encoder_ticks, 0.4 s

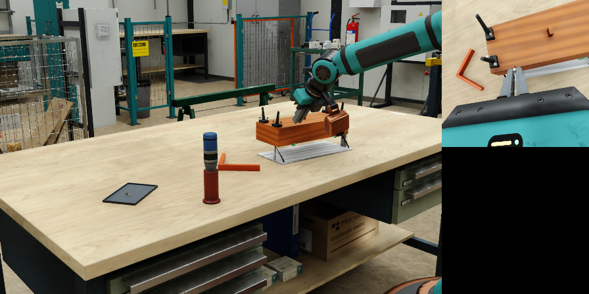R joints -13 -12 122 -18 35 -152, 632 95 145, 61 -3 -79, -6 -100 -1, 6. Camera -587 1229 505, 80 -54 -26, -57 -82 -2
1896,1908,3441,1846,2448,322,6

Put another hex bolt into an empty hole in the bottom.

1899,1916,3435,1850,2445,316,0
